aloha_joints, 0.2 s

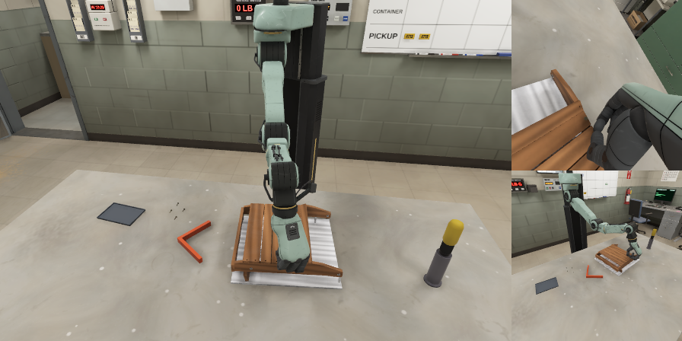R joints -40 54 52 3 -88 -21, 625 485 87, -10 -31 -94, 47 82 -32, 0, tips 22 46 128, 25 64 131, 8 52 85, -13 49 75. Torso joints 537. Base. Camera 1147 823 768, -64 -56 -53, -65 76 -1
[-0.705, 0.949, 0.905, 0.053, -1.529, -0.370, 0.00, 0.022, 0.046, 0.128, 0.025, 0.064, 0.131, 0.008, 0.052, 0.085, -0.013, 0.049, 0.075, 0.537, 0.000, 0.000, 0.000]

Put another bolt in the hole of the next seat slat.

[-0.705, 0.949, 0.901, 0.053, -1.526, -0.371, 0.00, 0.022, 0.047, 0.128, 0.025, 0.063, 0.130, 0.008, 0.053, 0.085, -0.013, 0.049, 0.074, 0.537, 0.000, 0.000, 0.000]
